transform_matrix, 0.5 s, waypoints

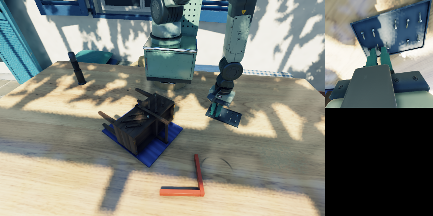R 272 237 23, 0 0 -100, 46 89 0, 13. Camera 816 61 502, -74 -9 -66, -14 99 1
matrix: -0.886 0.465 0.001 0.272 0.465 0.886 -0.003 0.237 -0.002 -0.002 -1.000 0.023; gripper: 0.013

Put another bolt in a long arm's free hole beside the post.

matrix: -0.883 0.469 0.001 0.272 0.469 0.883 -0.002 0.238 -0.002 -0.002 -1.000 0.016
